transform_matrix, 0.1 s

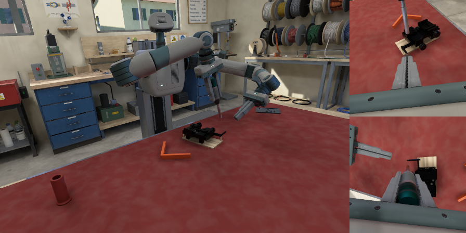R 593 -45 229, 3 26 -96, 0 -96 -26, 34. L 623 77 102, -15 -82 -55, -98 17 0, 3. Base. Camera 1245 -705 481, -79 51 -35, 57 82 -7
right matrix: 0.999 0.004 0.032 0.593 -0.005 -0.965 0.263 -0.045 0.032 -0.263 -0.964 0.229; gripper: 0.034
left matrix: -0.096 -0.985 -0.146 0.623 -0.546 0.174 -0.819 0.077 0.832 0.001 -0.554 0.102; gripper: 0.003
base: 0.000 0.000 0.000

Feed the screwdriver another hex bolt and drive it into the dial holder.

right matrix: 0.998 0.016 0.066 0.616 -0.012 -0.917 0.398 -0.003 0.067 -0.398 -0.915 0.241; gripper: 0.000
left matrix: -0.096 -0.985 -0.145 0.622 -0.546 0.174 -0.819 0.077 0.832 0.001 -0.554 0.102; gripper: 0.000
